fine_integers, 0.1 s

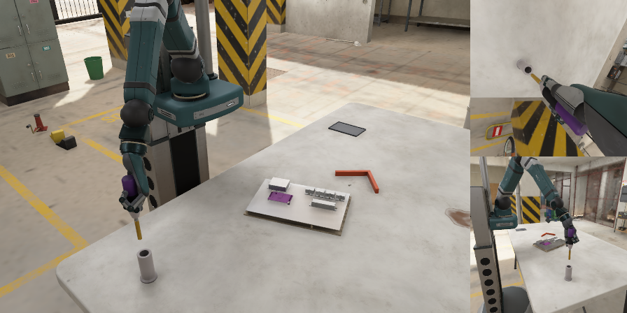R 402 -494 262, -4 -86 -51, 68 35 -65, 0, tips 72 92 78, 22 53 86, 5 44 73. Base. Camera 1188 -785 815, -66 58 -48, 67 74 -4
40163,-49399,26177,9308,22954,-13334,0,7196,9199,7846,2208,5307,8591,454,4358,7268,0,0,0

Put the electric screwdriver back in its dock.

40362,-49153,24762,9325,22992,-13296,0,6434,9578,7950,2225,5137,8138,491,4467,6751,-6,0,1
